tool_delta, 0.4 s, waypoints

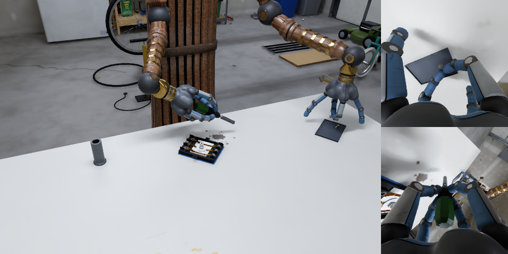R 88 635 1060, 85 52 14, 53 -83 -14, 26, tips 0 -23 178, 24 -1 178, 1 23 178, -21 0 179. L 644 703 1139, 0 100 0, 23 0 97, 0, tips 0 8 162, 115 0 177, 0 -10 162, -116 0 177. Base. Camera 745, 0 56 83, 100 -1 0

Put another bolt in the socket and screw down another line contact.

R501501499500500500485t499528481i465500478m499464475r537499474 L527493502500500494500t500496497i500500500m500507494r500500500 B500500500
